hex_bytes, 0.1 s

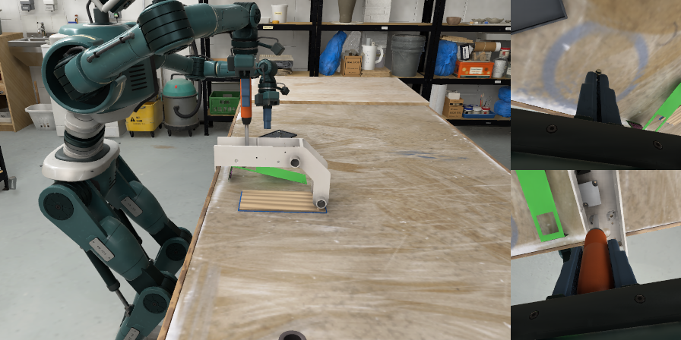R -23 272 1111, 1 100 0, -4 0 -100, 29. L 45 471 1532, 0 95 -31, 38 -29 -88, 2. Base. Camera 560, 0 39 92, 100 0 0

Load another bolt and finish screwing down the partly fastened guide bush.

7FB801804800800800FF27B08D081172E7D098EFF7800800800
